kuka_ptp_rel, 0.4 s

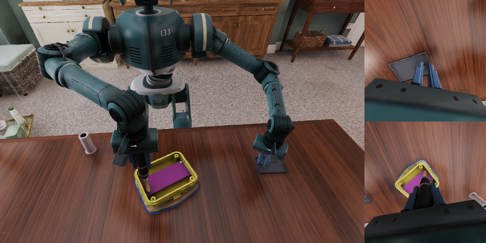R joints 101 7 -101 59 -75 87 51, 560 -28 990, -1 0 -100, 0 -100 0, 30. L joints 41 60 -47 84 68 -86 -19, 460 425 801, -1 1 -100, -58 -82 0, 12. Torso joints 381. Base. Camera 897 65 1462, -73 6 -68, 8 100 0

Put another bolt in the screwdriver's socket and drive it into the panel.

R: PTP_REL {A1 -0.64, A2 0.03, A3 -0.29, A4 0.14, A5 -0.36, A6 -0.67, A7 0.07}
R: GRIP(0.0)
